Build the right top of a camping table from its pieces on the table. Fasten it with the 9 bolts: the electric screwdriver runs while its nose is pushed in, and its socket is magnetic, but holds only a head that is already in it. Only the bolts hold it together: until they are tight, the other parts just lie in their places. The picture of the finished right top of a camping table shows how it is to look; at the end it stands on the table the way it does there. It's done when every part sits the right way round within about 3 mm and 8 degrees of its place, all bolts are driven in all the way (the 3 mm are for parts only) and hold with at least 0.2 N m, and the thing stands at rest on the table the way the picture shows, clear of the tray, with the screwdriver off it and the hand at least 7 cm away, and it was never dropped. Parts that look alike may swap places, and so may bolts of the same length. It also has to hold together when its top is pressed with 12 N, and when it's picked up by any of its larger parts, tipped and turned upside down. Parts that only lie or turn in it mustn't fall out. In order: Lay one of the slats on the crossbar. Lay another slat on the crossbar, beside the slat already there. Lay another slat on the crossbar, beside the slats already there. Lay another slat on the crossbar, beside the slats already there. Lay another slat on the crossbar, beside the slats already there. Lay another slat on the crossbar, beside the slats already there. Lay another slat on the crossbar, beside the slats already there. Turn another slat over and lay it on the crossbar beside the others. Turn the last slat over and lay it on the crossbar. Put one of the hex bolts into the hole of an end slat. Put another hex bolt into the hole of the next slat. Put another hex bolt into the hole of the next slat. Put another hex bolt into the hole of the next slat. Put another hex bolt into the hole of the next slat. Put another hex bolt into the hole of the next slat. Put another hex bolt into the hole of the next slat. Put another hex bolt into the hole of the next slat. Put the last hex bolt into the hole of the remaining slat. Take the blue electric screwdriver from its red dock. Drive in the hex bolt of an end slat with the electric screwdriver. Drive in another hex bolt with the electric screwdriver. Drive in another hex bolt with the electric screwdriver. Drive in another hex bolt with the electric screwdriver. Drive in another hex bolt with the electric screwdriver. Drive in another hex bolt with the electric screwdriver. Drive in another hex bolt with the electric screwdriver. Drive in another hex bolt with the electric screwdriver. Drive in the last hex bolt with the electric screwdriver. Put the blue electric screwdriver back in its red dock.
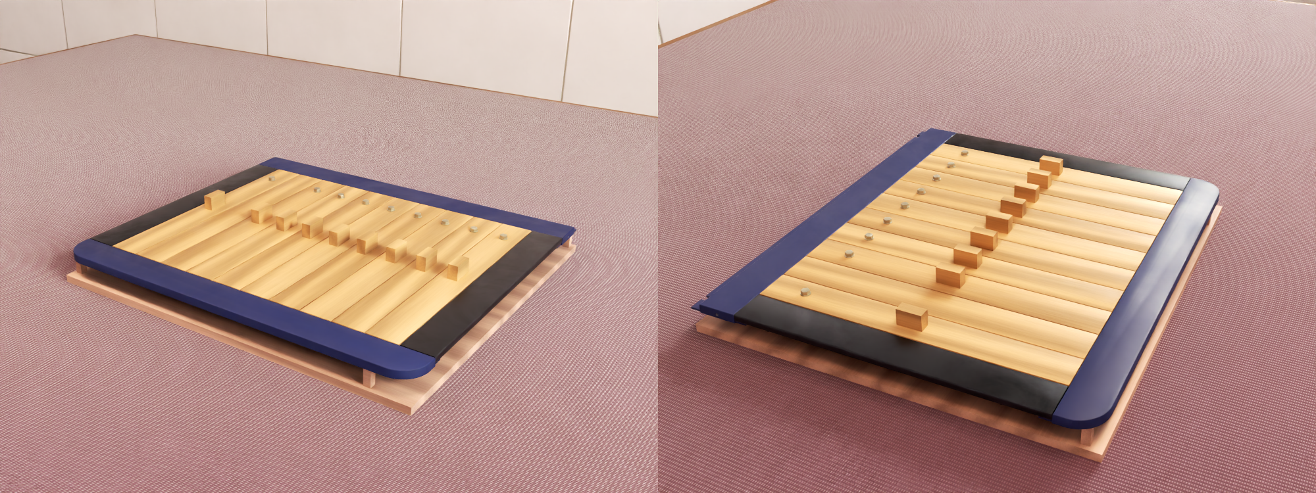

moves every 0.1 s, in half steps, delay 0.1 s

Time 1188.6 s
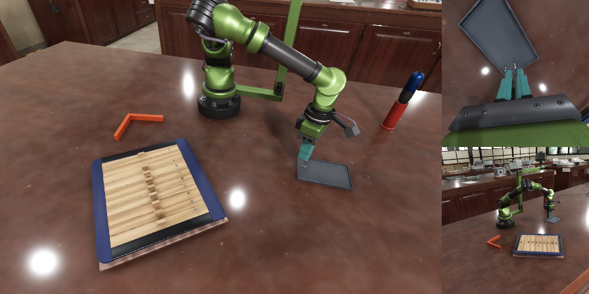C542 R562617375499600500438499421011e492529391

R500500500500500500500
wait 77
R503502499
R508510495
R515520488
R519526483500498500500
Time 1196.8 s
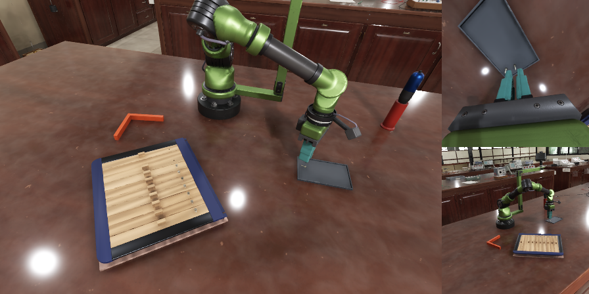C542 R563618374499600500438499421011e493530391

R518530485
R514528490
R507524494
R503514497e499516491
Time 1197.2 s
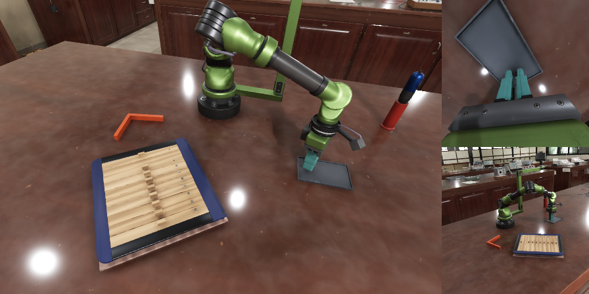C542 R566624371499600500439500421011e497534387

R500508500
R498504499
hold
R500502500
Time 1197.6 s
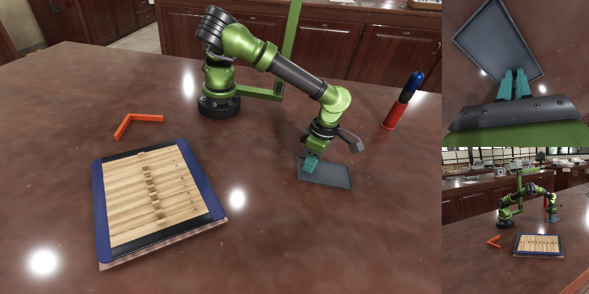C542 R566626371499600500439499421011e497537386

R500502500500500500489
hold
R500500500
hold
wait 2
